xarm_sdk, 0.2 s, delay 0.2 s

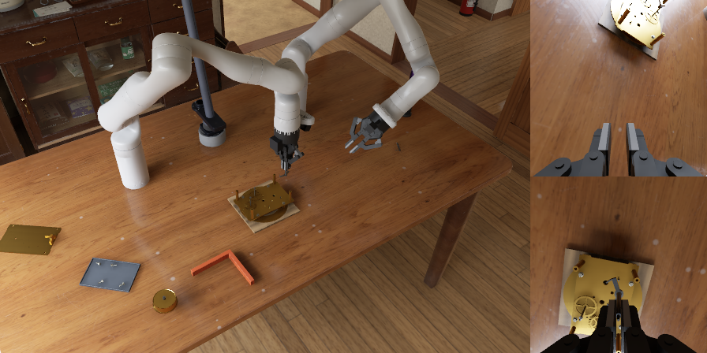R 415 49 172, 0 1 -100, 98 19 0, 4. L 437 302 143, -22 -63 -74, -85 -25 47, 14. Camera 1343 -610 1194, -61 39 -69, 53 85 0
right.set_servo_cartesian([415.0, 48.8, 171.6, 179.9, -0.5, 101.2])
right.set_gripper_position(38)
left.set_servo_cartesian([436.5, 301.9, 143.3, 147.6, -28.7, -56.6])
left.set_gripper_position(139)

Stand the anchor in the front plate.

right.set_servo_cartesian([409.3, 7.3, 163.1, 180.4, -0.5, 71.9])
right.set_gripper_position(0)
left.set_servo_cartesian([432.8, 344.2, 135.5, 154.6, -9.7, -38.8])
